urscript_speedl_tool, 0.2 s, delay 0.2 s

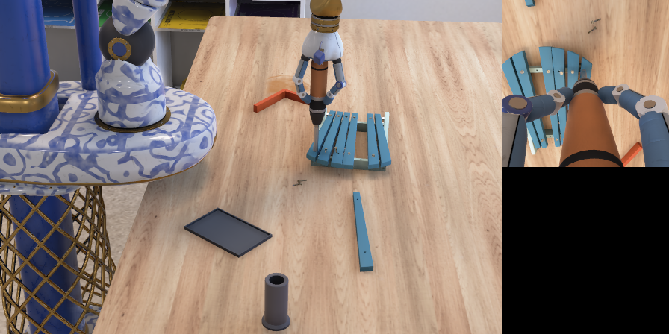R 145 734 1654, -5 100 -5, -77 0 64, 28, tips 0 -23 146, 21 12 146, -17 11 145. Base. Camera 903, 0 48 88, 100 0 0

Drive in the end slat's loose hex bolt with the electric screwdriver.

speedl(in_tool([0.000, 0.000, 0.002, 0.00, 0.00, 0.00]), a=5)
rq_move(231)
set_thumb([0.000, 0.000, 0.000])
set_index([0.000, 0.000, 0.000])
set_middle([0.000, 0.000, 0.000])
set_base([0.000, 0.000, 0.00])
